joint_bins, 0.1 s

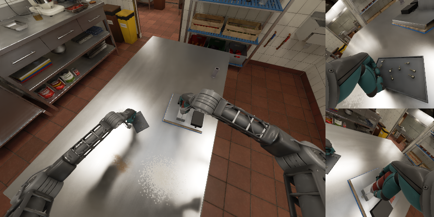R joints 62 43 -64 113 46 -80 51, 544 -114 965, -3 0 -100, 98 21 -3, 27, tips 15 26 124, 24 67 125, 6 68 126, -11 43 56. L joints 26 42 -43 96 34 -53 23, 571 218 762, 1 -1 -100, -96 29 -2, 2, tips 18 -35 107, 18 -59 108, 7 -44 74, -10 -40 66. Torso joints 329. Base. Head 1 58. Camera 228 1 1478, 52 1 -85, 1 -100 0

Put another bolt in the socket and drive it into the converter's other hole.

128 128 128 128 128 128 128 31 128 128 128 128 128 128 128 128 128 128 128 128 128 128 128 128 128 128 128 5 128 128 128 128 128 128 128 128 128 128 128 128 128 128 128 128 128 128
